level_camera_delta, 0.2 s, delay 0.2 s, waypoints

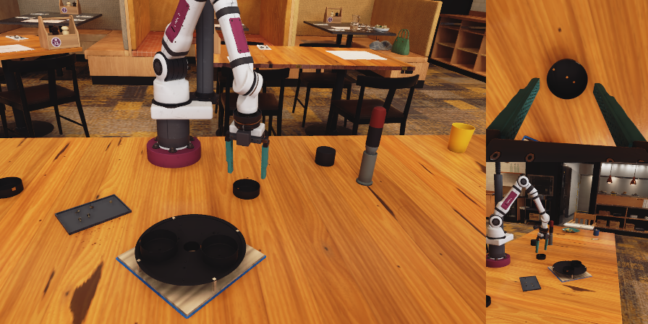R 30 451 873, 4 99 11, 96 -1 -29, 80. Camera 519, 2 44 90, 100 -4 0

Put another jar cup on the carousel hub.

R501514501500499500500
